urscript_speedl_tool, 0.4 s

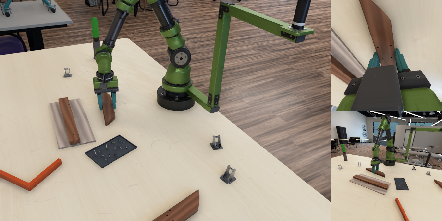R -221 658 1065, 0 100 0, 96 0 26, 45. Camera 674, 2 54 84, 100 -3 0

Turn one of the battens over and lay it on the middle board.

speedl(in_tool([0.000, -0.006, -0.031, 0.00, 0.00, -0.05]), a=5)
rq_move(161)
